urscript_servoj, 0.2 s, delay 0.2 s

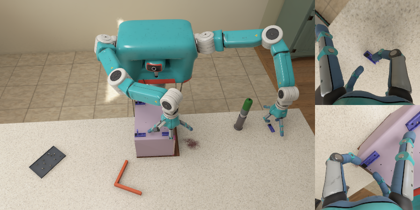R joints 99 4 -48 42 72 -106 -126, 534 47 183, 0 0 -100, -100 -1 0, 40, tips 0 -27 111, 91 0 113, 0 26 111, -95 0 110. L joints 99 98 -125 87 -68 59 94, 392 609 40, 0 0 -100, -13 99 0, 30, tips 0 22 112, 95 0 110, 0 -22 111, -96 0 109. Torso joints 334. Base. Camera 1151 -21 1088, -65 2 -76, 3 100 -1
servoj([1.7314, 0.0613, -0.8347, 0.7303, 1.2498, -1.8578, -2.1940]) # right
rq_move(175) # right
set_thumb([0.000, -0.027, 0.111]) # right
set_index([0.091, 0.000, 0.113]) # right
set_middle([0.000, 0.026, 0.111]) # right
set_ring([-0.095, 0.000, 0.110]) # right
servoj([1.7344, 1.7081, -2.1853, 1.5242, -1.1805, 1.0347, 1.6488]) # left
rq_move(194) # left
set_thumb([0.000, 0.022, 0.112]) # left
set_index([0.095, 0.000, 0.110]) # left
set_middle([0.000, -0.022, 0.111]) # left
set_ring([-0.096, 0.000, 0.109]) # left
set_torso([0.334])
set_base([0.000, 0.000, 0.0000])

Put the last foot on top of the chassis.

servoj([1.7530, 0.0597, -0.8254, 0.7108, 1.2550, -1.8685, -2.2027]) # right
rq_move(174) # right
set_thumb([0.000, -0.027, 0.112]) # right
set_index([0.095, 0.000, 0.109]) # right
set_middle([0.000, 0.027, 0.111]) # right
set_ring([-0.096, 0.000, 0.109]) # right
set_index([0.097, 0.000, 0.108]) # left
set_ring([-0.096, 0.000, 0.108]) # left
